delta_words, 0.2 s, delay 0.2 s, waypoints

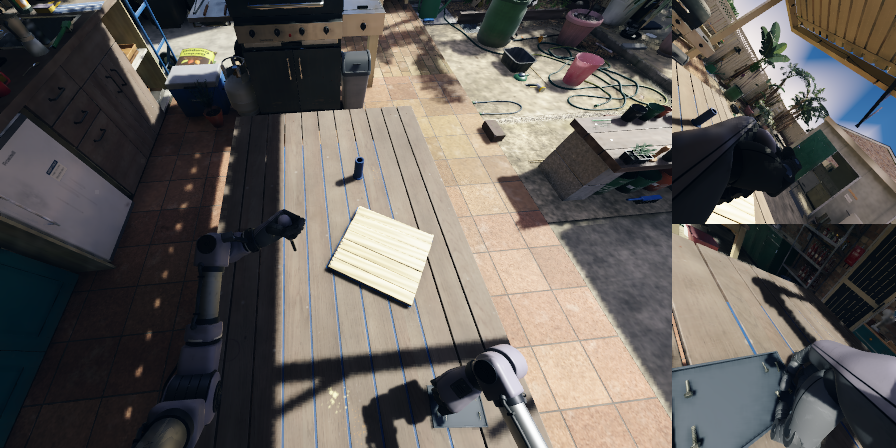R 307 829 -76, 0 100 0, -81 -1 -59, 5, tips 16 32 108, 22 61 110, 5 44 74, -11 40 66, -27 38 59. L -74 539 291, 93 -11 -35, -34 7 -94, 0, tips 35 -62 103, 21 -36 70, 5 -36 69, -11 -32 63, -26 -32 57. Base. Head 0 60. Camera 1605, 0 87 50, 100 0 0

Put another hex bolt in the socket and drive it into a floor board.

R left 6 down 6 near 1 cw 5 open 1t500500500i500499500m500500500r500499499l500500500 L left 1 up 1 away 1 tipaway 0t499499500i499492487m503492489r501487492l500491490 B500500500
